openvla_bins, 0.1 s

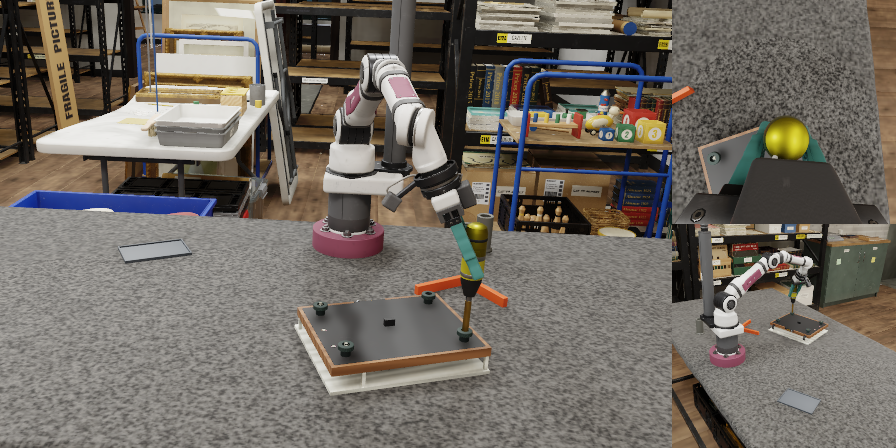R 222 67 1135, 42 88 24, -12 32 -94, 36. Camera 608, 4 -94 -33

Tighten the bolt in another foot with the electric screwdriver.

128 128 128 128 128 128 1
